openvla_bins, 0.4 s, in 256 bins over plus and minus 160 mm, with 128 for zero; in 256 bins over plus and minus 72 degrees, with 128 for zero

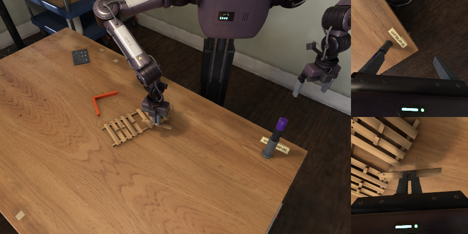R -84 21 1170, -1 66 75, 95 24 -20, 7. L 511 -98 991, -2 66 75, 98 -15 15, 110. Base. Camera 964, 1 -66 -75

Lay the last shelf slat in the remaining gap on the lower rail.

83 108 149 128 155 159 0 128 128 128 128 128 128 255 128 128 128
